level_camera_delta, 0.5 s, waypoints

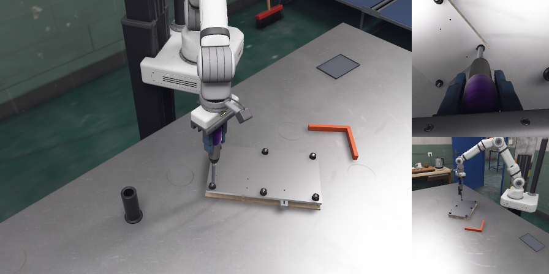R 24 683 667, 1 100 0, -69 0 -73, 34. Base. Camera 1651, 0 71 71, 100 0 0

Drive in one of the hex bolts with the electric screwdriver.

R508494495500541500466 B500500500
